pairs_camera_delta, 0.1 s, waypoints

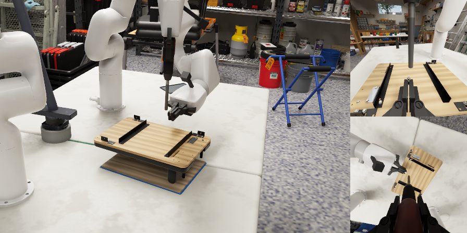R -19 -188 1044, -5 91 41, 0 41 -91, 33. L -3 -11 1163, -50 49 -71, -86 -24 44, 2. Camera 610, 5 -91 -40

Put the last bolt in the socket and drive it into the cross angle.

R: position x=-1 y=-1 z=-2 rotation rx=-0.3 ry=+0.4 rz=+0.1 grip=-33 | L: position x=-8 y=+9 z=-12 rotation rx=+0.1 ry=-0.1 rz=+0.0 grip=-2
